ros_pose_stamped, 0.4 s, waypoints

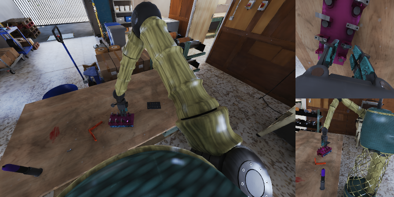R 681 -83 877, 0 0 -100, 90 -44 0, 44. Base. Head -27 47. Camera 121 -37 1616, 61 -31 -73, -45 -89 0
pose: {position: {x: 0.6809, y: -0.0826, z: 0.8773}, orientation: {x: -0.848, y: -0.530, z: -0.001, w: 0.001}}
gripper: {position: 0.0443}
base: {forward: 0.0000, left: 0.0000, turn_left: 0.000}
head: {pan: -0.471, tilt: 0.819}

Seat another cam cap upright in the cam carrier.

pose: {position: {x: 0.6780, y: -0.0925, z: 0.9090}, orientation: {x: -0.848, y: -0.530, z: -0.001, w: 0.002}}
head: {pan: -0.462, tilt: 0.814}
